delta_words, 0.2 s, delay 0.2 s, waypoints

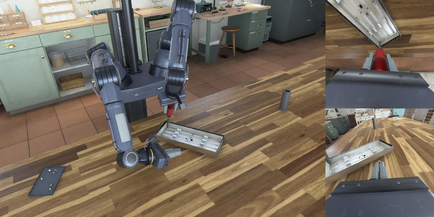R 23 682 742, 83 31 45, 48 1 -88, 2. L 0 585 925, -13 90 41, -95 1 -31, 35. Base. Camera 742, -3 53 85, 100 6 0

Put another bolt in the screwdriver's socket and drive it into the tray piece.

R right 0 tipaway 0 close 1 L right 10 up 45 near 47 tipnear 7 tipright 2 close 10 B500499500
